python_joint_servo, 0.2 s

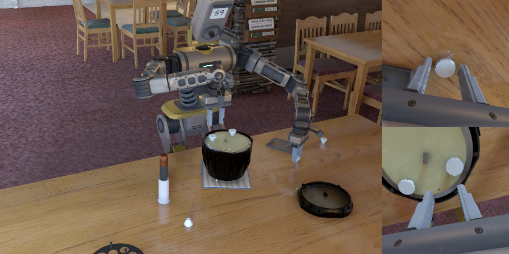R joints 94 40 -80 107 97 -100 75, 414 -143 225, 0 1 -100, -12 -99 -1, 39. L joints 65 36 -73 76 70 -87 65, 520 224 25, 0 0 -100, 47 -88 0, 44. Torso joints 364. Base. Camera 1805 -1008 991, -79 43 -44, 46 89 2
right.servo_j([1.639, 0.701, -1.400, 1.874, 1.689, -1.753, 1.306])
right.gripper.move(0.039)
left.servo_j([1.139, 0.632, -1.281, 1.325, 1.230, -1.513, 1.143])
left.gripper.move(0.044)
torso.move(0.364)
base.move(0.000, 0.000, 0.000)

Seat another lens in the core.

left.servo_j([1.139, 0.633, -1.281, 1.327, 1.231, -1.513, 1.143])
left.gripper.move(0.035)
